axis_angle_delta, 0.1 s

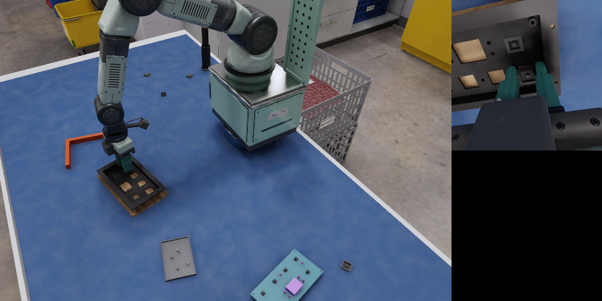R 450 -47 792, 0 -1 -100, 20 -98 1, 25. Camera 574 795 1602, -37 -62 -69, -86 51 0

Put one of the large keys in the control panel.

position: 0.1 0.1 -0.2; gripper: 2.0
